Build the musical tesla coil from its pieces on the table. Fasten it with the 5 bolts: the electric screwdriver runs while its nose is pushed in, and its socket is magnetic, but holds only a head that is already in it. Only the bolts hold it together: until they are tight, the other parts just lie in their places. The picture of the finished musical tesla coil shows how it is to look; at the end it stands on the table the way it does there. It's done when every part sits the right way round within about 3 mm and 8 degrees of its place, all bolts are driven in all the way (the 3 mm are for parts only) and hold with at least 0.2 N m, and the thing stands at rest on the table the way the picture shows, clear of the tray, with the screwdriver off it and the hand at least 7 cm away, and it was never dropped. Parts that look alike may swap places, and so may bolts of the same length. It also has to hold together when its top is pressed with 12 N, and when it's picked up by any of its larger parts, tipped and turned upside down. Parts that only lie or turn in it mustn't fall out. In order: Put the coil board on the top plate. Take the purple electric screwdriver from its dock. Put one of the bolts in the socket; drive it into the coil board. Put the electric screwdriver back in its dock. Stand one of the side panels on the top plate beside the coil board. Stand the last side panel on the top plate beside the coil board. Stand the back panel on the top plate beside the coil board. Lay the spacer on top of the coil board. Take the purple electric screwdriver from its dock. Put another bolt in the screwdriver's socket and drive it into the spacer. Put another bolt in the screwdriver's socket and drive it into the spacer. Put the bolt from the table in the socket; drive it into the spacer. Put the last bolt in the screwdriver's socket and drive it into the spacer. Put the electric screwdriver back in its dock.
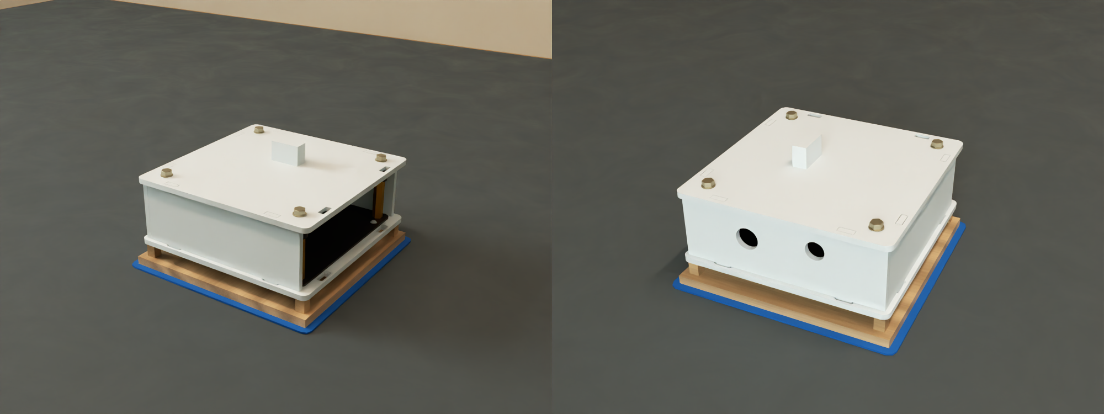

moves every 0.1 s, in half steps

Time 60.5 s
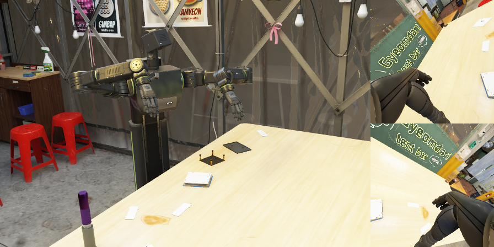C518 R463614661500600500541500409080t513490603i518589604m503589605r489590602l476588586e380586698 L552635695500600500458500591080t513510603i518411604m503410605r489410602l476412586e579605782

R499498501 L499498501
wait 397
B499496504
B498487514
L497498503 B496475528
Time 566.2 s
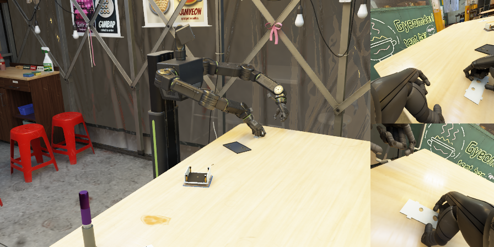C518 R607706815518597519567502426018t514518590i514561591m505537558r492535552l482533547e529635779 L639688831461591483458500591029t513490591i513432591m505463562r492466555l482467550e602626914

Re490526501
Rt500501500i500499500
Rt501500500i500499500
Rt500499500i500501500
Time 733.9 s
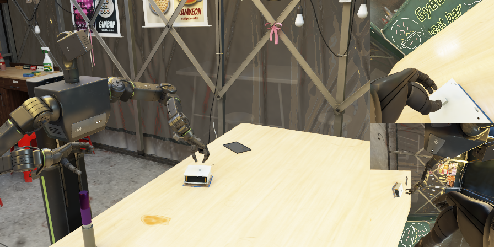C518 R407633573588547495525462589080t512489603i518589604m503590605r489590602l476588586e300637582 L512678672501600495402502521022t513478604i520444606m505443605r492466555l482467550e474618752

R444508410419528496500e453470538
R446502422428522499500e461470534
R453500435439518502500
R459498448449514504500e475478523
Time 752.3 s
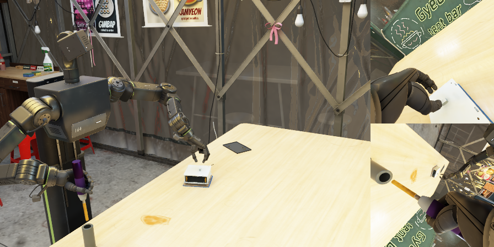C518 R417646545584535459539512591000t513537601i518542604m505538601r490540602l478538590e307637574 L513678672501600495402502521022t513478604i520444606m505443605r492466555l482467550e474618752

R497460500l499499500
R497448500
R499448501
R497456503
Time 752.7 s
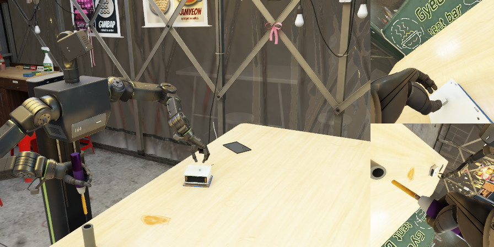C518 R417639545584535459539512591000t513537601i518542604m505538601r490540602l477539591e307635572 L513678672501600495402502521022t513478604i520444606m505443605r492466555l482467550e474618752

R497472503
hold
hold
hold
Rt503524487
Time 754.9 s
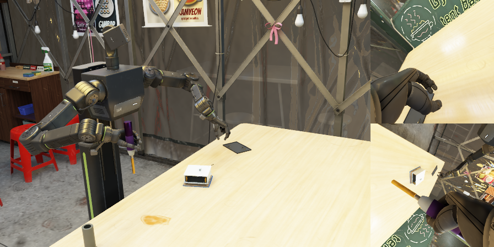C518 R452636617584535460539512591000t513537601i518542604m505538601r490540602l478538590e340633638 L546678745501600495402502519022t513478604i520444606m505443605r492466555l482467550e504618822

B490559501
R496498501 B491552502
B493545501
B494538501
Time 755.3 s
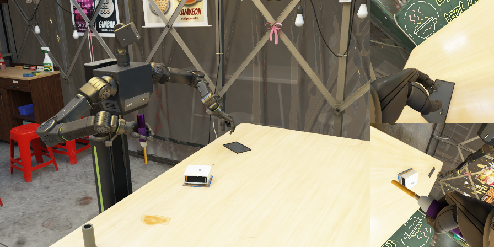C518 R462636638585535460538513592000t513537601i518542604m505538601r490540602l478538590e350633659 L555678766501600495402502519022t513478604i520444606m505443605r492466555l482467550e514618843

B495530501
Ri498477487 B496520501
B498511500
hold
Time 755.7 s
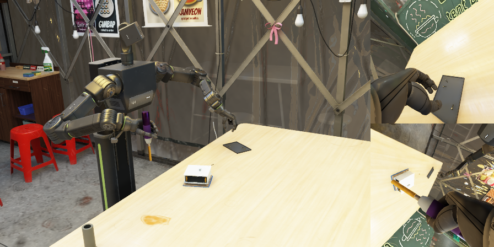C518 R465636645585535460538513592000t513537601i517543604m505538601r490540602l478538590e354633668 L558678773501600495402502519022t513478604i520444606m505443605r492466555l482467550e518618852

Ri498477486
hold
hold
hold
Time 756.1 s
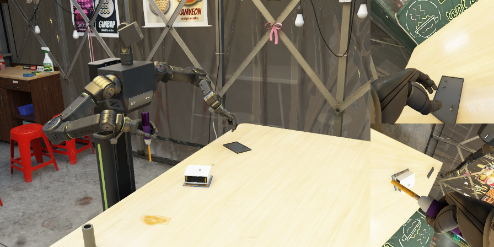C518 R465637644585535460538512592000t513537601i518542604m505538601r490540602l478538590e354633668 L558678773501600495402502519022t513478604i520444606m505443605r492466555l482467550e518618852

hold
hold
hold
Rl498499500
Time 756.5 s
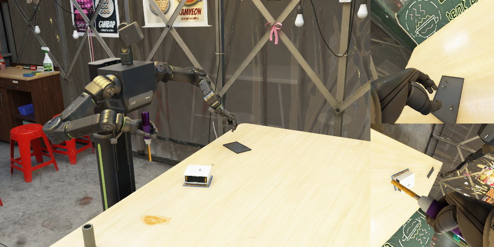C518 R465636644585535460538512592000t513537601i518542604m505538601r490540602l478538590e354633668 L558678773501600495402502519022t513478604i520444606m505443605r492466555l482467550e518618852

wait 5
Lt499501500i500497500m500501500
Rl499498500 Lt499509502i499489502m499508495
Lt499520502i497477501m499518479
Lt500528499i495473498m500519466
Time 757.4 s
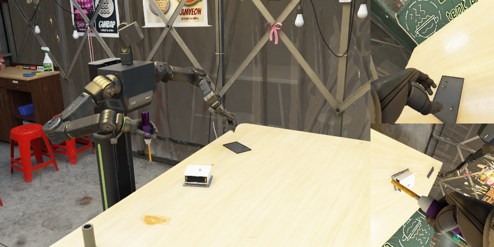C518 R465636644585535460538512592000t513537601i518542604m505538601r490540602l477539590e354633668 L558678773501600495402502519031t512486606i519433608m504452599r492466555l482467550e518618852

Lt501524497i495478496m501511469
Li496488497m501504480
Lm500501491
Lm500501495
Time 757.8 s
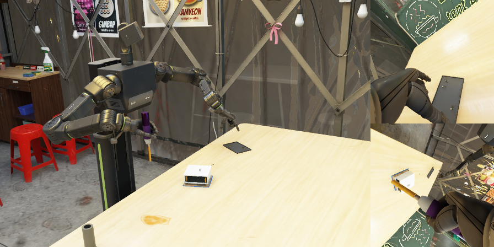C518 R465636644585535460538512592000t513537601i518542604m505538601r490540602l477539590e354633668 L558678773501600495402502519059t513510603i513411604m505464566r492466555l482467550e518618852

Lm500499496
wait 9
Rt502525487
hold
R501498504501500499500 Lt500492500i500505501
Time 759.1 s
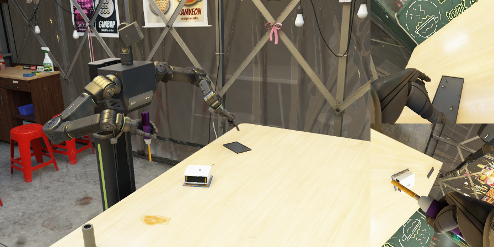C518 R465636644585535460538512592000t513537601i518542604m505537601r490540602l477539590e354633668 L558678773501600495402502519060t513510603i513411604m505463562r492466555l482467550e518618852

R508502506504502496500 L501500499500496500500t500488497i500510499
R521506511512504492500 L506504497500492500500t500485491i500511496
R536514518520506487500 L513506493500484500500t500487487i500512488
R551518526528508480500 L519510491501478501500t500489490i500511488
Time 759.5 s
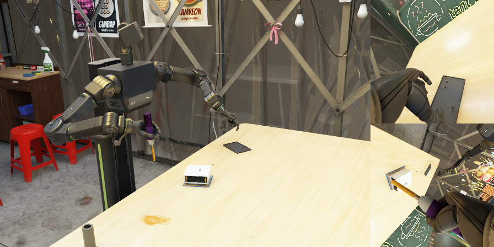C518 R469638646586533460541504591000t513537601i518542604m505537601r490540602l477539590e356635668 L559679772501600495401502514034t513492594i513427597m505463562r492466555l482467550e518619851

R563522535535510476500 L523514487501472501500t500489494i500510491
R571526541539512474500 L527516485503468500500t501489498i501510497
R575528548540514476500 L532518484503466500500t501488499i501510499
R577528554540514476500 L532520484503466500500t501494500i501505500e522526447
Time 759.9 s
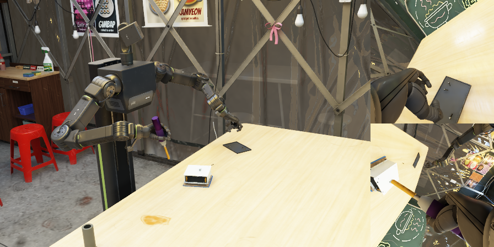C518 R480642651587530461546480587000t513537601i518542604m505537601r490540602l477539590e362643669 L564682770501600497400501496015t514479591i514440591m505463562r492466555l482467550e521623844

R580530559542514477500 L530520483501466501500t500500499i500501499m500500499r500500499e529506443
R580532565542512480500 L529520484501466501500t500500499i500502499m500500497r500500497l501500498e537480440
R580534573544512483500 L530518483503466500500t500499499i500504499e542462433
R579538582543514487500e563544518 L533516486503464500500t500497499m500500497e542456431
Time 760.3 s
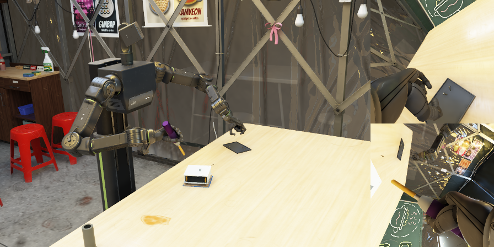C518 R494648661587529461549456575000t513537601i518542604m505537601r490540602l477539590e371652672 L569685767501600498402500478013t514478590i514442590m505463560r492466553l483467548e526622835

R576542593544514492500e567556536 L534514487503464500500t500496499i500504499m500500497r500500498l500500498e538458429
R572542600541512494500 L533514488503466500500t500496499i500504499r500500498l500500498e531466430
R563542603538510497500 L529512490503470500500m500500497r500500498e523474437
R554538592533510500500 L523508492503476500500t500498500i500503500r500500498l500500498
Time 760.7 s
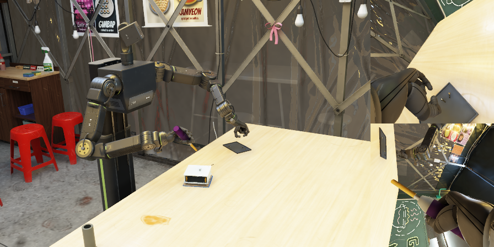C518 R505656675586535462552439560000t513537601i518542604m505537601r490540602l477539590e382664683 L574688764500600499408500461006t514474589i515447590m505463556r492466551l483467546e531617825

R539532573524508502500 L517504495501482499500t500498500i500502500m500500498r500500498e513488461
R524522549516506502500 L510502496501488499500t500498500i500502500m500500498r500500498l500499498
R510510526 Lt500503502i499497502m500501506r500500506l500500505
Lr500498505l499499504
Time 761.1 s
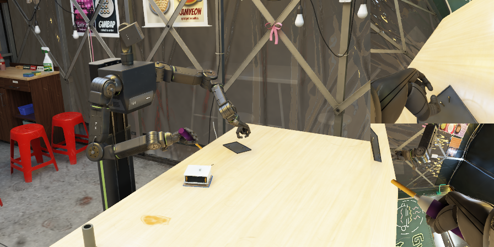C518 R510659683584539462554435553000t513537601i518542604m505537601r490540602l477539590e389673700 L576689764501600500411501455005t514474590i515447591m505464558r492467552l482467547e532615820

R498500504501500501500 Lr500500506l500500505
Li500499500m500499503l500500502
hold
hold
hold
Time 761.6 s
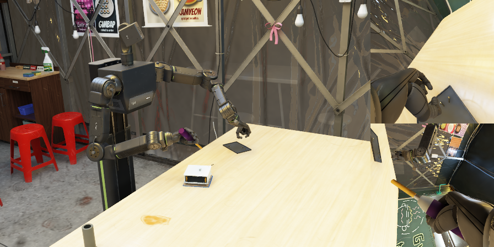C518 R510660684584539463554435553000t513537601i518542604m505537601r490540602l477539590e390673701 L576689764501600500411501454009t514476591i515445591m505463562r492466556l482467550e532615820

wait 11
L499500501
L499508499
L500520497e502500484
L500536494e502500473
L500548494e504500466
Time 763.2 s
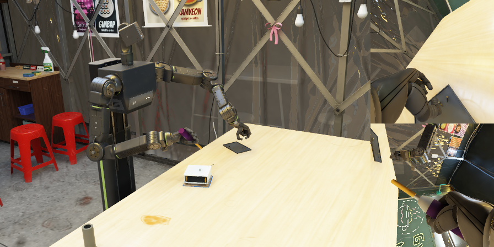C518 R510660684584539462554435553000t513537601i518542604m505537601r490540602l477539590e390673701 L576692763501600500411501454009t514476591i515445591m505463562r492466556l482467550e533615818

L500556494500502500500
L500556494e501516466
L500550497
L501538499
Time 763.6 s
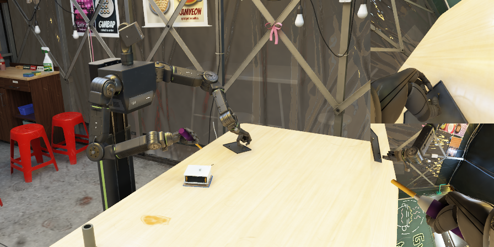C518 R510660684584539463554435553000t513537601i518542604m505537601r490540602l477539590e390673701 L576701762500600500411500455009t514476591i515445591m505463562r492466556l482467550e533617813

L499526501
L499516501
hold
hold
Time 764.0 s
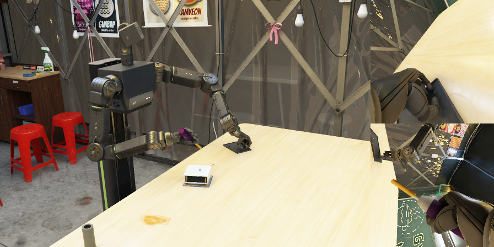C518 R510660684584539463554435553000t513537601i518542604m505537601r490540602l477539590e390673701 L577704762500600500411501455009t514476591i515445591m505463562r492466556l482467550e532619812

hold
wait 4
L496500501
L496502501
L496504501
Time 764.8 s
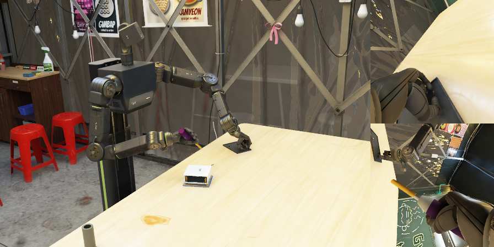C518 R510660684584539463554435553000t513537601i518542604m505537601r490540602l477539590e390673701 L577705763501600500411501455009t514476591i515445591m505463562r492466556l482467550e532619812

L496504501
L496506501
L497498500
hold
Rl499499500 Li500501501
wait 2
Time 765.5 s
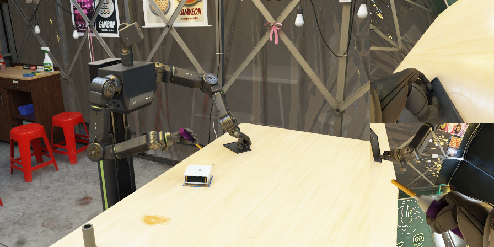C518 R510660684584539463554435553000t513537601i518542604m505537601r490540602l477539591e390673701 L576705763501600500411501455009t514476591i515445592m505463562r492466556l482467550e532620812

Li500501500
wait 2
L497500500t500497500i500503500
Lt500498499i500502499r500500499
Lt501496498i501504498m500500498r500500498l500500498
Rl500499499 Lt501496498i501504498m500500497r500500497
L499500501l501500498
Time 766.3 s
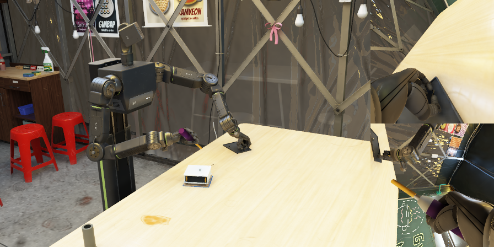C518 R510660684584539463554435553000t513537601i518542604m505537601r490540602l477539591e390673701 L576705762501600500411501455004t515473589i515449590m505463560r492466554l482467549e532620811

Lm500500497r500500498l501500498
Rl500498500 L499500501t500499500i500501500m500500497r500500498
Lt499502502i499498502m500501503r500500502l500500502
L497500500m500500505r500499503
